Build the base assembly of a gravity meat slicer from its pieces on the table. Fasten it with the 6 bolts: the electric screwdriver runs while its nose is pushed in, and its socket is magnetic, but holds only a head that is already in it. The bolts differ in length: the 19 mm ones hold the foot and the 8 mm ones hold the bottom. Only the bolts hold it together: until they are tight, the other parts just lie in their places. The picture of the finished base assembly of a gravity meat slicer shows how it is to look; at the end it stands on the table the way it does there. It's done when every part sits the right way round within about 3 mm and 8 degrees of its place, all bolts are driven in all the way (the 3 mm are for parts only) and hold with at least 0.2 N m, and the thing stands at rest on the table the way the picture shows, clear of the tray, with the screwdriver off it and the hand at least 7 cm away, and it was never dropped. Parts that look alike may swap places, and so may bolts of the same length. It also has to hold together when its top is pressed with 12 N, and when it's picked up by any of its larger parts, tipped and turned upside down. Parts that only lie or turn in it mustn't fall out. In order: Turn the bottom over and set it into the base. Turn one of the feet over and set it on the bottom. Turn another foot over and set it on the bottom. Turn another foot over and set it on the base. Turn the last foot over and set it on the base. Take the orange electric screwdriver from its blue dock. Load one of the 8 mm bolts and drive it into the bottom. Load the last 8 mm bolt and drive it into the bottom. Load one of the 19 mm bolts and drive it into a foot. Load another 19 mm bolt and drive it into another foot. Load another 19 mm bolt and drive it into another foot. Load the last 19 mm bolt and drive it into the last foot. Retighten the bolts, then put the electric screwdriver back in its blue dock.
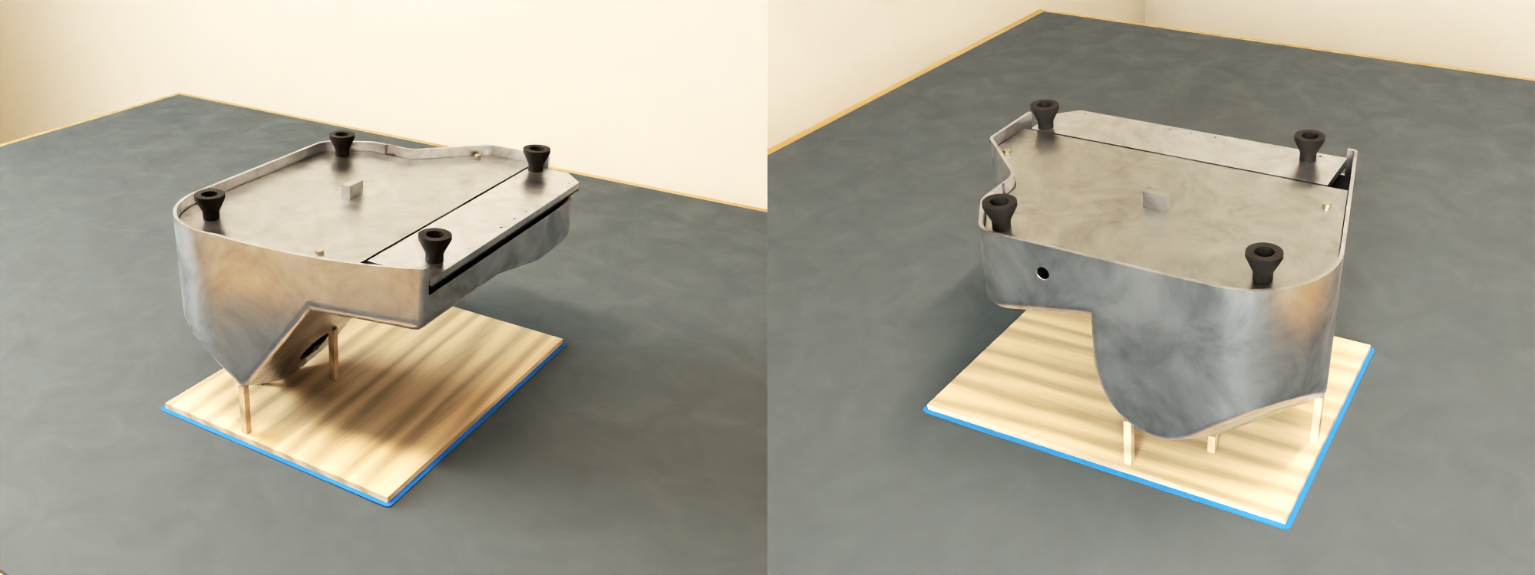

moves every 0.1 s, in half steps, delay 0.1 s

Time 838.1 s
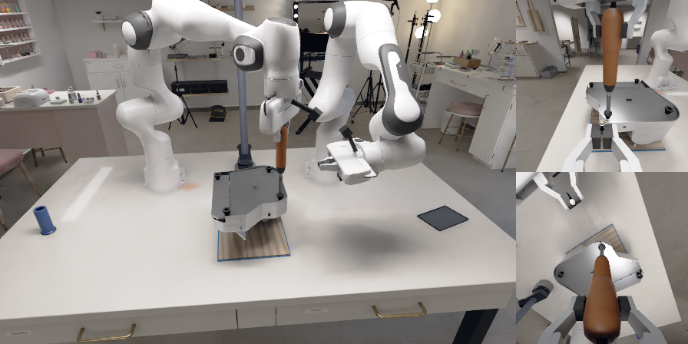C528 R513581453501600499457500410034e418516525 L540602450401511492492500600002e581512539

hold
hold
hold
hold
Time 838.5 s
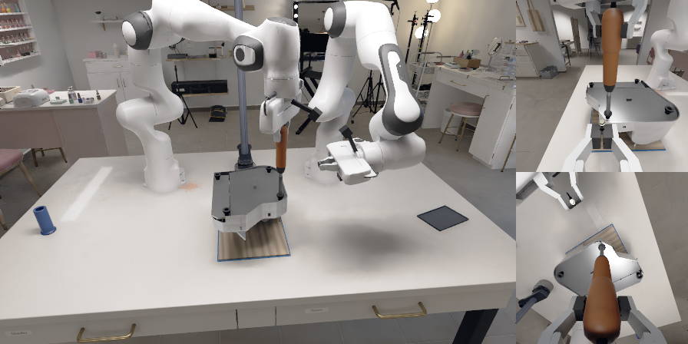C528 R513581453501600499457500410034e418516525 L540602450401511492492500600002e581512539

R500504502
R500506500
R500508500
R500508500
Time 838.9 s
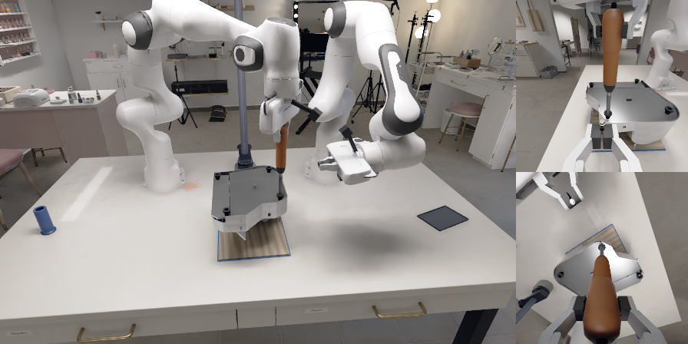C528 R513582453501600499457500410034e418516525 L540602450401511492492500600002e581512539

R500508502
R502508502
hold
hold
